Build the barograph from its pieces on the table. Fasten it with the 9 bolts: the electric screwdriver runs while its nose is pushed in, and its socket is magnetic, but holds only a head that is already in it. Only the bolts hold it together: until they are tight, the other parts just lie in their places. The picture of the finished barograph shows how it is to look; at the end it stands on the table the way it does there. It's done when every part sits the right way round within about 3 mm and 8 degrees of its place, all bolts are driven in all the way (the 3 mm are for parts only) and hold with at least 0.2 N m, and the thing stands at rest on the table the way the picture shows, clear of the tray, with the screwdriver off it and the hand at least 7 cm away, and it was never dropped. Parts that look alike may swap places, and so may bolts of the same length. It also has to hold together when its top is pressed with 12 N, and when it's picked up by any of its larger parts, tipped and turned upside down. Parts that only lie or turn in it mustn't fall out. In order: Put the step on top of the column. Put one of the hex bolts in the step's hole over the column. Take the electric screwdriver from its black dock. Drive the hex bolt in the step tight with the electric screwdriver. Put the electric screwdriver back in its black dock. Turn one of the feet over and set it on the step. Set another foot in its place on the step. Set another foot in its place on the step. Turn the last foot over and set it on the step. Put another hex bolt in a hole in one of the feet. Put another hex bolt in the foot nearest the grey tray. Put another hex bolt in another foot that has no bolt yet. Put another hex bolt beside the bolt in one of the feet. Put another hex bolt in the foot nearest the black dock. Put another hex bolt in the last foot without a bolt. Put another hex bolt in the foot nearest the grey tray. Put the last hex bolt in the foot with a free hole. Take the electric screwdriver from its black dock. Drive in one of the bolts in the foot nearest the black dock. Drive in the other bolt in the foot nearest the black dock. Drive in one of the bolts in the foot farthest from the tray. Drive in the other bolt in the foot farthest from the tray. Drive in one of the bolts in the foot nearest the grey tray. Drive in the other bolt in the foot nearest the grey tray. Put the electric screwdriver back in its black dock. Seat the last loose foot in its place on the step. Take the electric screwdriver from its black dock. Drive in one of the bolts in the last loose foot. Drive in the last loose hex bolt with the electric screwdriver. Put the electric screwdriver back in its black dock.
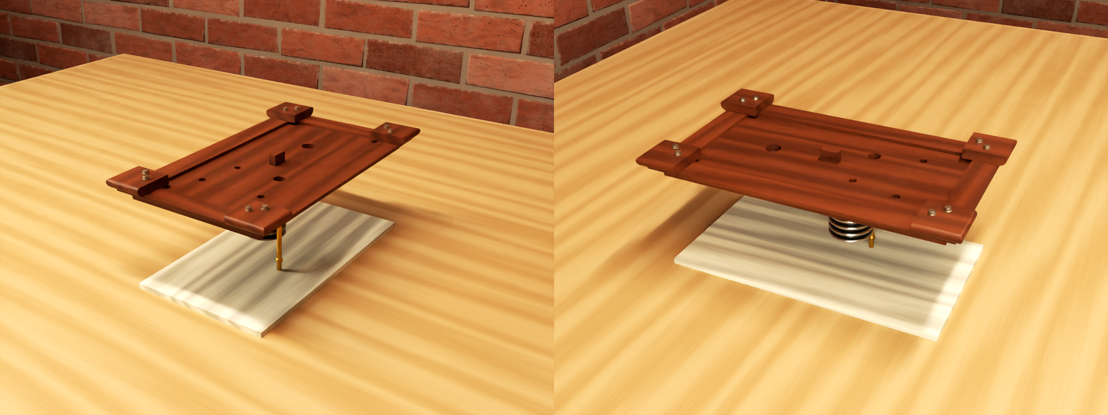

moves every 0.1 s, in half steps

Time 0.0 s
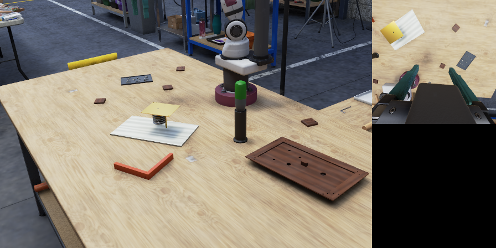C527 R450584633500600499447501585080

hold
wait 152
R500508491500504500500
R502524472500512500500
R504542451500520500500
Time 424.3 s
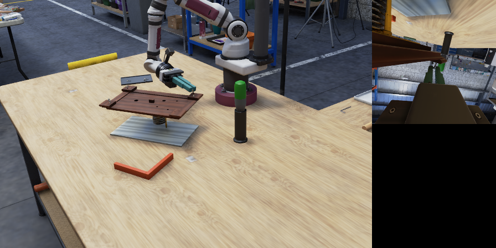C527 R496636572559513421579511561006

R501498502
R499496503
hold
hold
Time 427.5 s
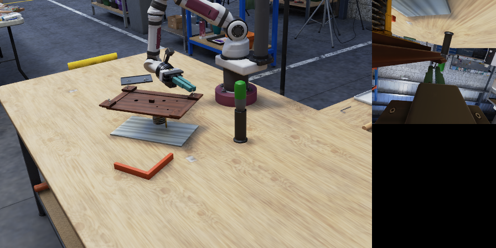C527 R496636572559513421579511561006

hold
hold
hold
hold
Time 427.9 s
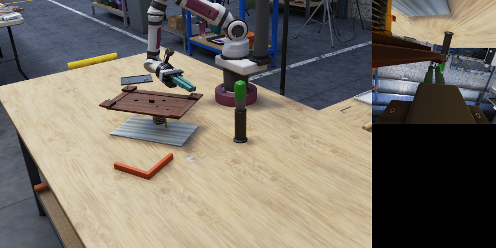C527 R496636572559513421579511561006

hold
hold
hold
hold
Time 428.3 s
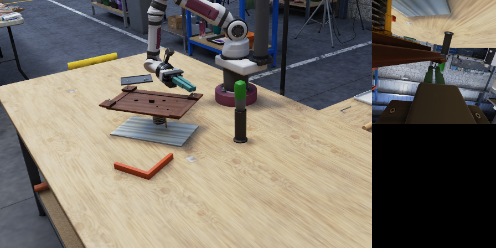C527 R496636572559513421579511561006

hold
hold
hold
hold
R500500500
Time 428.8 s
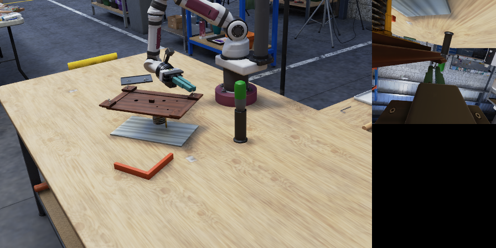C527 R496636572559513421579511561006

R500496500
hold
hold
R499502498
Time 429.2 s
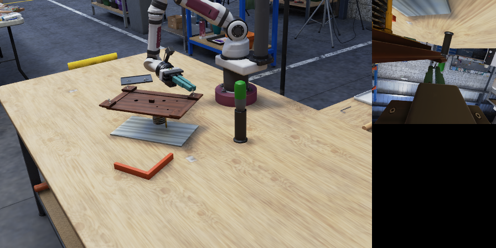C527 R496635572559514421579511561006

R499504498
R497504499
R497504499
hold
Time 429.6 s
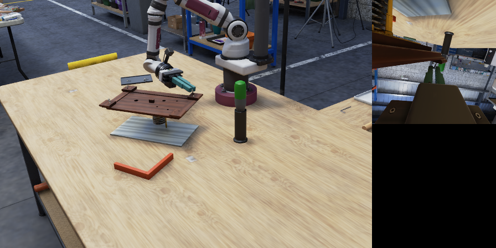C527 R496636571560513421579511561006

hold
hold
hold
hold
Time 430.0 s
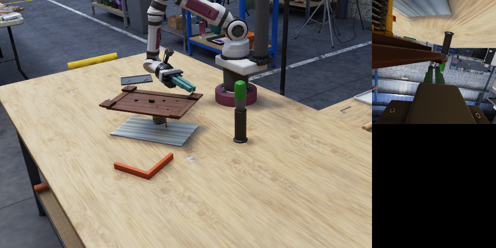C527 R496636571559513421579511561006

hold
hold
hold
hold
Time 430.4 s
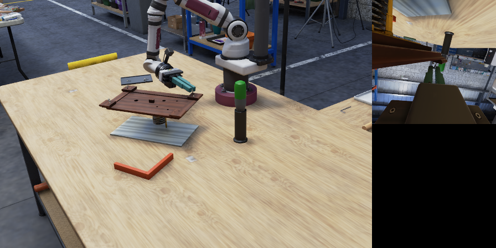C527 R496636571559513421579511561006

hold
hold
hold
hold
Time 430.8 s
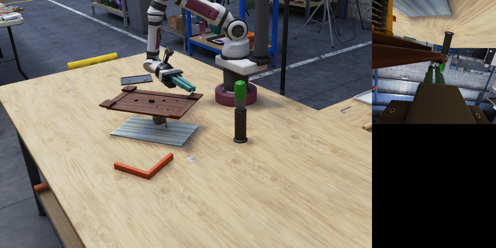C527 R496636571559513421579511561006

hold
R500500500
R500498500
R500496500
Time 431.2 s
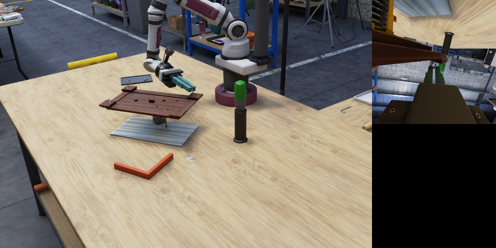C527 R496636571559514421579511561006

R501498502
R501502502
R500504500
R500504500
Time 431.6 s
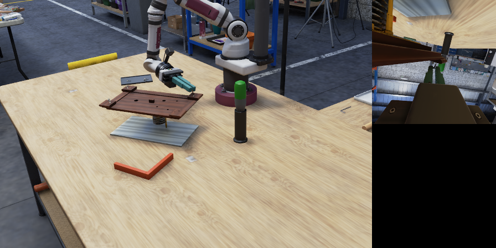C527 R496636572559514421579511561006

R502504499
hold
hold
hold
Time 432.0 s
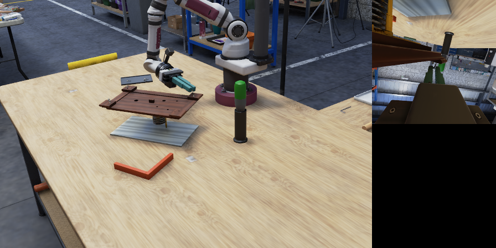C527 R496636572559514421579511561006

hold
hold
hold
hold
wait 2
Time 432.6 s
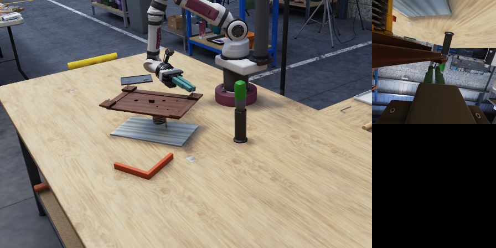C527 R496636572559514421579511561006

hold
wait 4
R500500500
R500496500
R500490500
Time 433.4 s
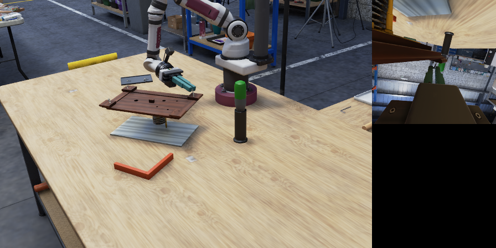C527 R496635572559514421579511561006

R500486500
R502488504
R505494506
hold
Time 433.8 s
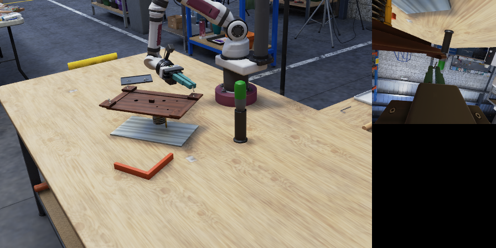C527 R496633572559514421579511560006

R504500503
hold
hold
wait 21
R496502497
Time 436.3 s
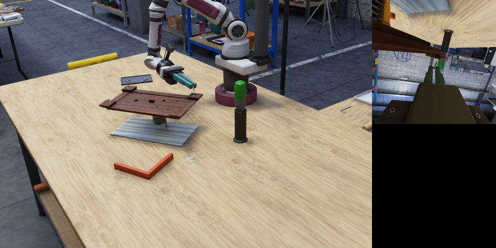C527 R496633572559514421579511561006

R494502496
R495504498
R497506499
R499506498
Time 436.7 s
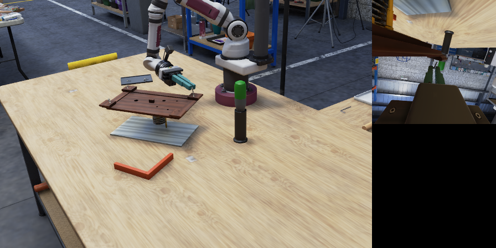C527 R496634572559514421579511561006

R499504498
R498504501
R498506501
R500506500
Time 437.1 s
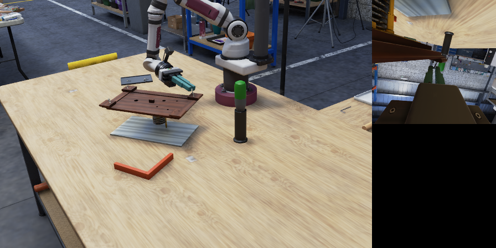C527 R495635572559514421579511561006

R502506499
hold
R500502500
hold
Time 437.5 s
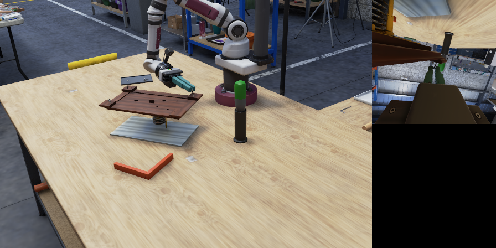C527 R495636572559514421579511561006

hold
hold
hold
hold
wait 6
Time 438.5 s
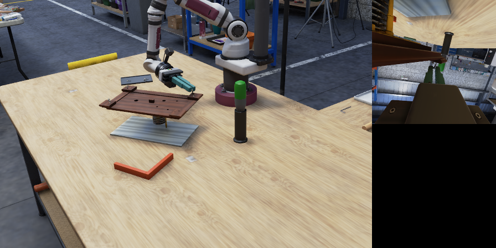C527 R495636572559514421579511561006

hold
R500500500
R500496500
hold
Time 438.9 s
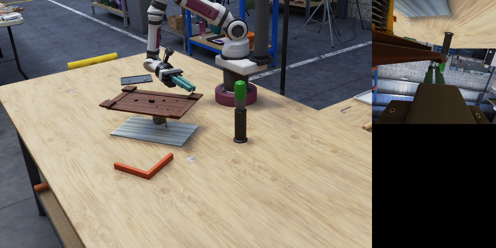C527 R495635572559514421579511561006

R502498499
R502500499
R500504500
R500506500
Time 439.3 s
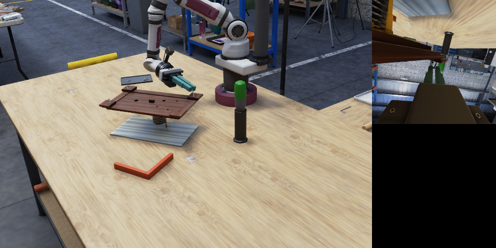C527 R496636572559514421579511561006

R500506500
hold
hold
hold
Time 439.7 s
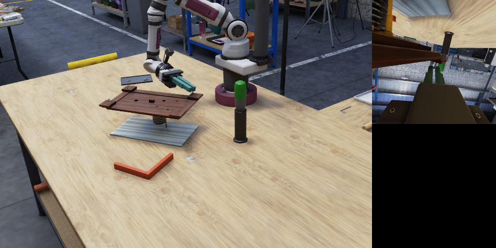C527 R496636572559513421579511561006

hold
hold
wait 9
R503502501
R503498501
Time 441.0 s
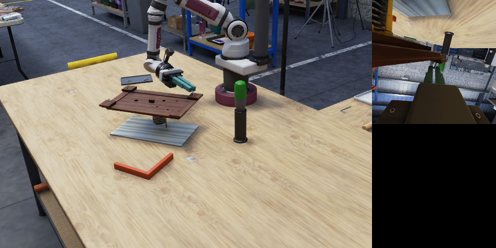C527 R496636572559514420579511560006

R502496499
hold
R499500498
R499504498
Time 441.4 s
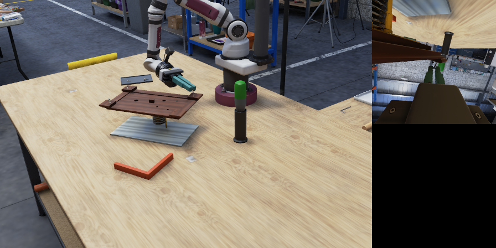C527 R496635572559514421579511561006

R500506500
R500504500
R500504500
hold
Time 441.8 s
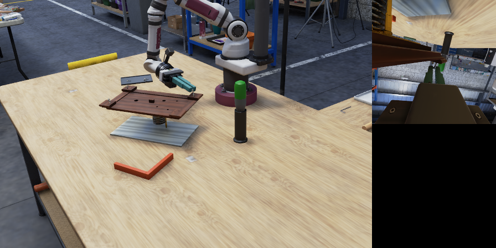C527 R496636572559513421579511561006

hold
hold
hold
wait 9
R500502500
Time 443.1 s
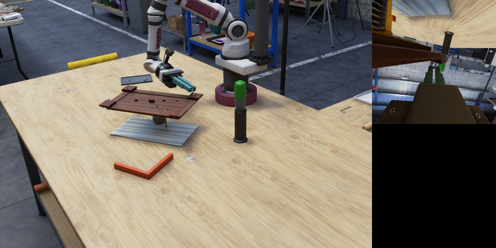C527 R496636571559513421579511561006

R500498500
R500496500
R498496501
R498500501
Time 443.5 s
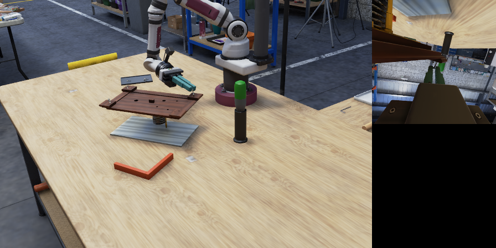C527 R496635572559514421579511561006

hold
R501504502
R501506502
hold
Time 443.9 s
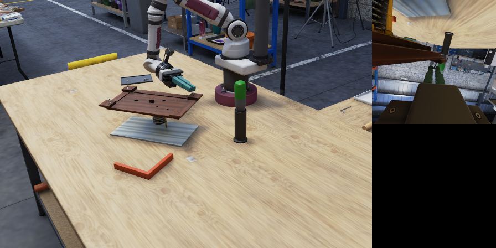C527 R496636572559514421579511561006

hold
hold
hold
hold
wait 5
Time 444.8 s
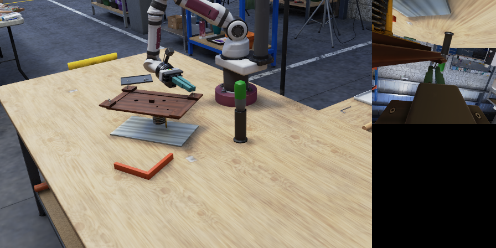C527 R496636572559514421579511561006

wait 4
R500502500
R500498500
R500496500
hold
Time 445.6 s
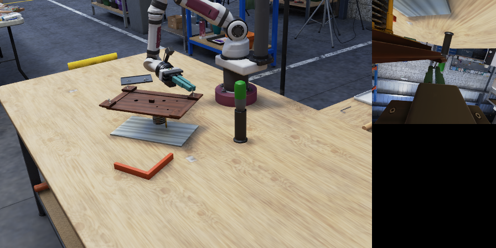C527 R496635572559514421579511561006

R501500497
R499504498
R500506500
R501506502
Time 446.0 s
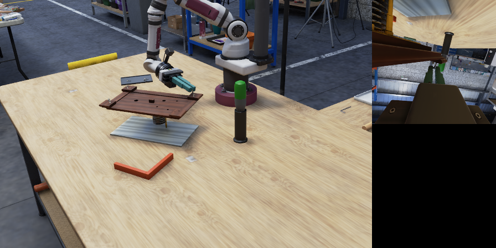C527 R496636572559514421579511561006

hold
hold
hold
hold
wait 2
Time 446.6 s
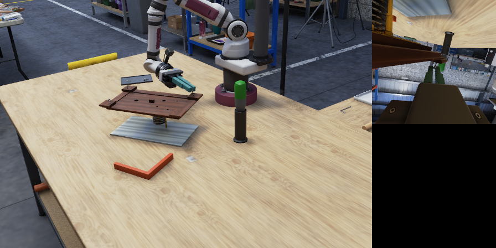C527 R496636572559513420579511560006

hold
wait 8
R502500499
R502498499
R501498502
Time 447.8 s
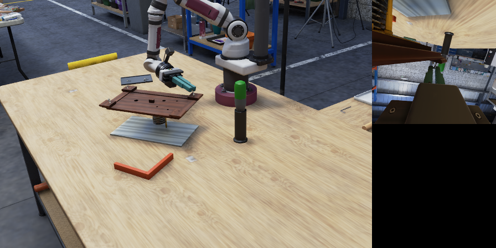C527 R496636572559514421579511561006

hold
R501502502
R501504502
R500504500
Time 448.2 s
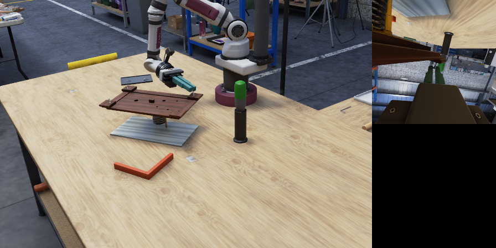C527 R496636572559514421579511561006

hold
hold
hold
hold
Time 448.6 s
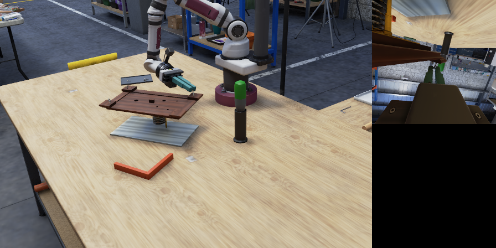C527 R496636572559513421579511561006

hold
hold
hold
hold
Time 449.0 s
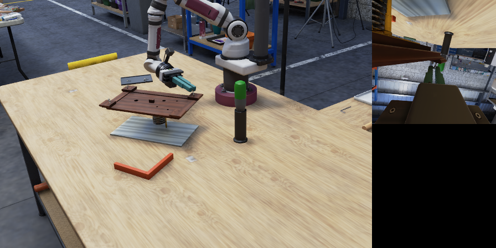C527 R496636572559513421579511561006

hold
hold
hold
hold
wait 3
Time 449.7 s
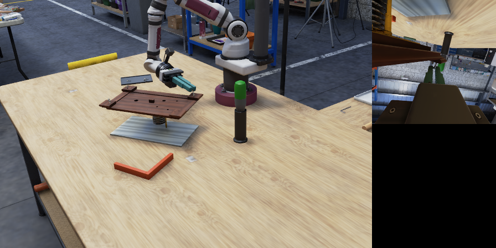C527 R496636572559513421579511561006

R502500499
R502496499
hold
R499500498
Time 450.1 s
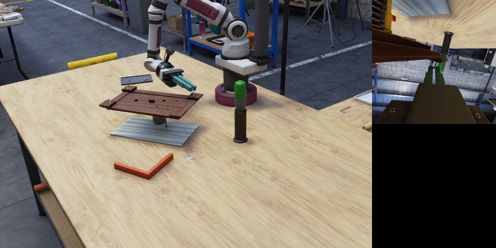C527 R496635572559514421579511561006

R499502498
R500504500
R500504500
R500504500
